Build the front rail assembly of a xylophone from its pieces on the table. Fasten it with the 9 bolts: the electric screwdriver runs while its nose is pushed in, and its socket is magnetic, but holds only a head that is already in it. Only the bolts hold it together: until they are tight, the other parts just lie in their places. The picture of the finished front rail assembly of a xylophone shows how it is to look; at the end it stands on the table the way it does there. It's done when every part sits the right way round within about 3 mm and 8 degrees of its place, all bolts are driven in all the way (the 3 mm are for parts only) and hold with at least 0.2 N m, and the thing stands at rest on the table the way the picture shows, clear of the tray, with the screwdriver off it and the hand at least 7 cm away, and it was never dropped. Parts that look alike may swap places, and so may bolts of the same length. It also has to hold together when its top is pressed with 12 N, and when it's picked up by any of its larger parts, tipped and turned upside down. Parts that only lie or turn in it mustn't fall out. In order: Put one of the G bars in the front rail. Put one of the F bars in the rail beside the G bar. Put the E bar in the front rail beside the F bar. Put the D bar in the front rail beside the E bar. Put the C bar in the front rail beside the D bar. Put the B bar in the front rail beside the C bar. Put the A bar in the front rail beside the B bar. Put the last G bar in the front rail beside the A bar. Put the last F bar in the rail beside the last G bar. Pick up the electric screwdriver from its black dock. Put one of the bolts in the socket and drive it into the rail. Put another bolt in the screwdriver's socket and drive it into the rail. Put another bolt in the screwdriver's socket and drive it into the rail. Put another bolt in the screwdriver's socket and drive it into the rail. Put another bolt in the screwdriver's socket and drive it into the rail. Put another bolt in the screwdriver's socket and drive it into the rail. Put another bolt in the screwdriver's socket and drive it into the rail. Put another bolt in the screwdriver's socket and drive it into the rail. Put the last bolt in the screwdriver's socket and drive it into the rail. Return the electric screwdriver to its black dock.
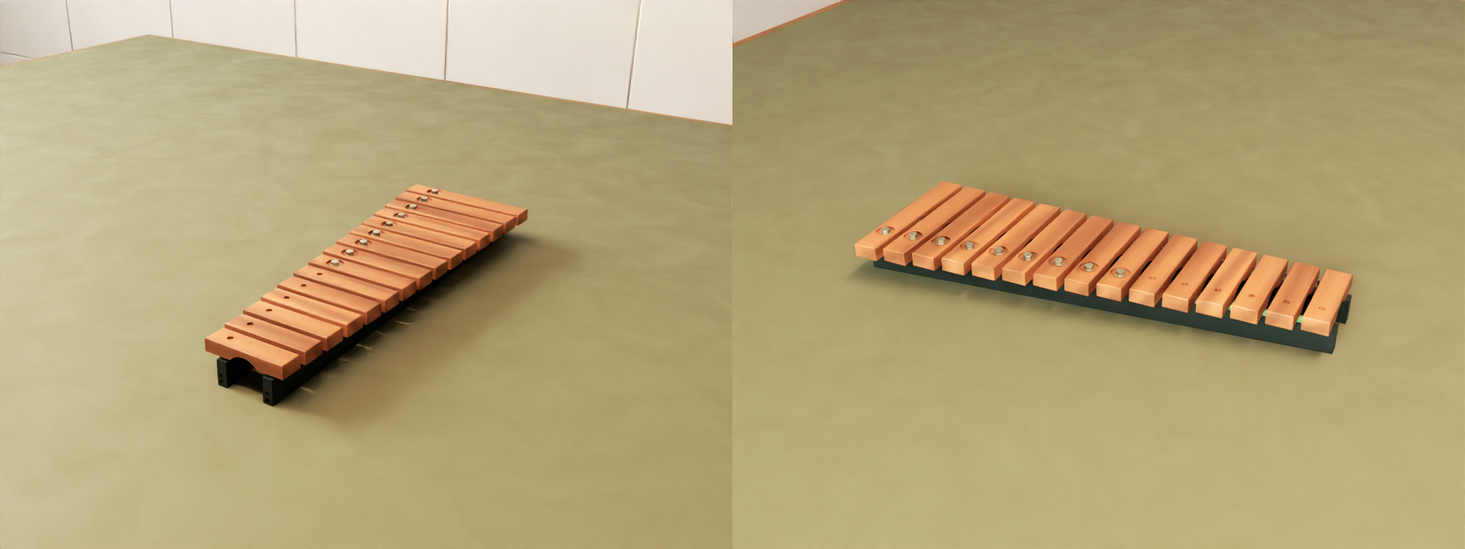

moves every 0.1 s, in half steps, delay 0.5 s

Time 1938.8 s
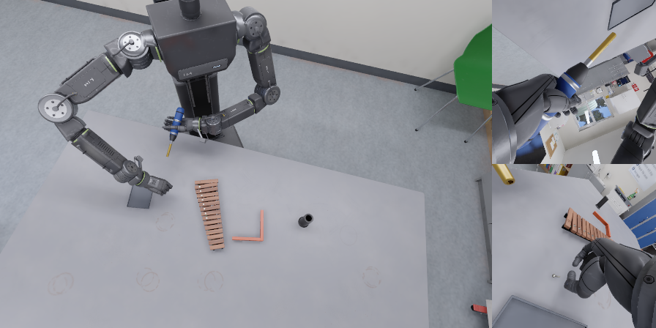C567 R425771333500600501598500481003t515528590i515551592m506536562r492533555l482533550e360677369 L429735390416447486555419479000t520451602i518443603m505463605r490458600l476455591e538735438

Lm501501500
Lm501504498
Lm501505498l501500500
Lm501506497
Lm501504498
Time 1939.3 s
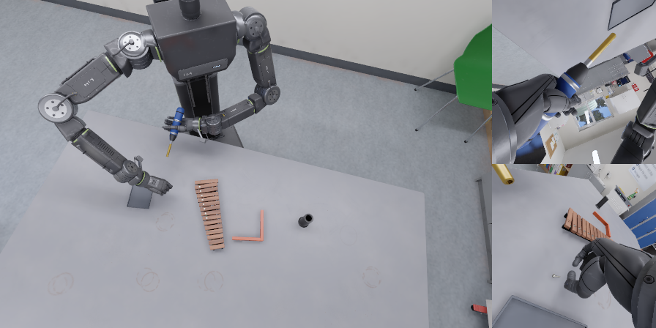C567 R425771333500600501598500481003t515528590i515551592m506536562r492533555l482533550e360677369 L429735390416447486555419479000t520451601i518443603m503464604r490458600l477456590e538735438

hold
Lm500505497l500501500
Lm500505498
Lm500504498
Lm501501500
Lt499484491m501501500l501500500
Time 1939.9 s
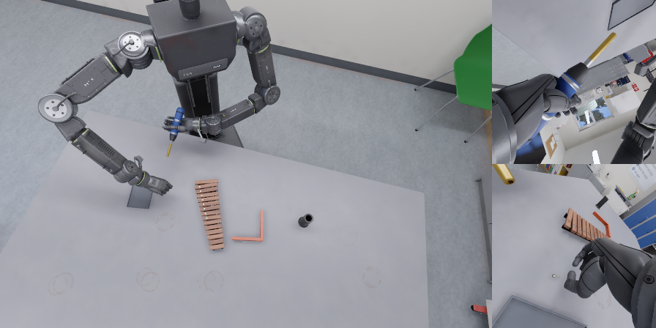C567 R425771333500600501598500481003t515528590i515551592m506536562r492533555l482533550e360677369 L429735390416447486555419479000t520451602i518443603m504463605r490458600l477456590e538735438

hold
Lm501505498
Lt498486492
Lm500506496
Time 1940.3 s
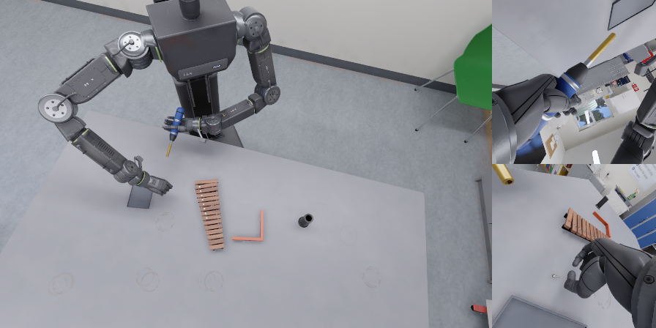C567 R425771333500600501598500481003t515528590i515551592m506536562r492533555l482533550e360677369 L429735390416447486555419479000t520451601i518443603m503464604r490458600l476456591e538735438

Lm500507496
Lt499486493m500506497
Li500509498m501499502l500501499
hold
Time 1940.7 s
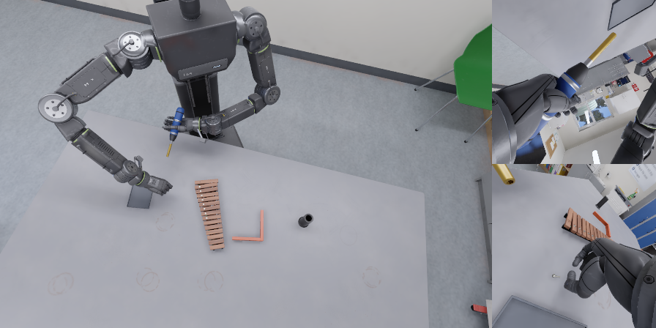C567 R425771333500600501598500481003t515528590i515551592m506536562r492533555l482533550e360677369 L429735390416447486555419479000t520450601i518442603m504462605r490458600l476455591e538735438

Lt500483491m500502499
Lt500482490i500507498m501508495
hold
Lt500483491m501504498
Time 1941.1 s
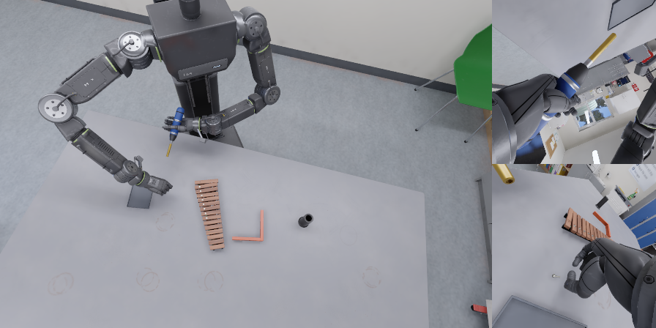C567 R425771333500600501598500481003t515528590i515551592m506536562r492533555l482533550e360677369 L429735390416447486555419479000t519451601i518442603m503464604r490458600l476455591e538735438

Lt500485492i499509498m501501500
hold
Lt500484491m501503499
R501508504 Lm501506497
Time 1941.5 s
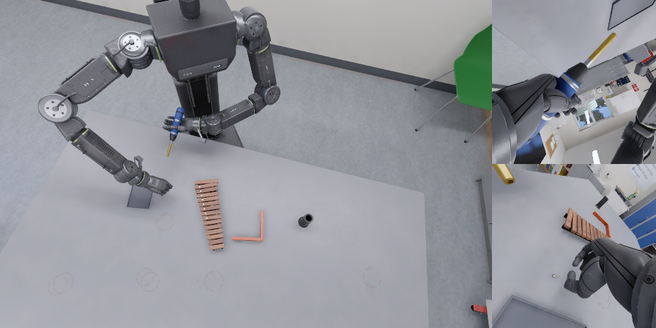C567 R425771333500600501598500481003t515528590i515551592m506536562r492533555l482533550e360677369 L429735390416447486555419479000t519451602i518443603m503463604r490458600l476456590e538735438

R500524508 Li501508499
R497542511500498500500 Lt499486492
R495554514
R496552509 Li500509498
R498544507
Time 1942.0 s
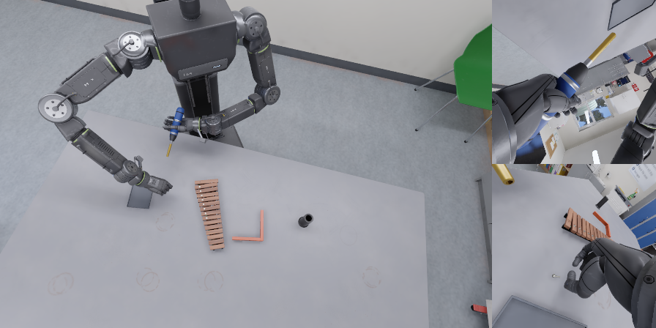C567 R425771333500600501598500481003t515528590i515551592m506536562r492533555l482533550e360677369 L429735390416447486555419479000t519451601i517443603m503462605r490458600l476456590e538735438

R501528504
R501514504
hold
hold
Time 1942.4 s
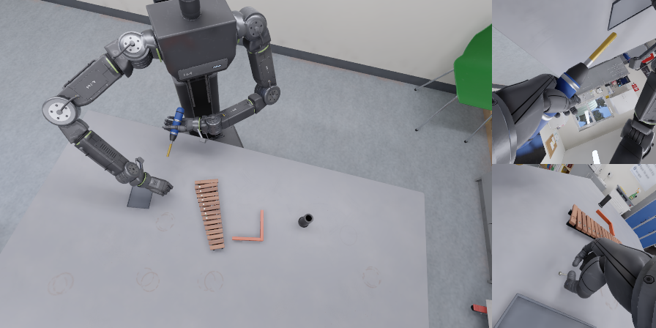C567 R424777334500600501598500482003t515528590i515551592m506536562r492533555l482533550e361681369 L429735390416447486555419479000t519450601i517442603m504463604r490458600l476456590e538735438

Ri499501501
Rt500501500i500499500 Ll501501500
Rt500504499i500497499m500500499r500501499l500500499
Rt501507497i501494497m500500497r500500497l500500498
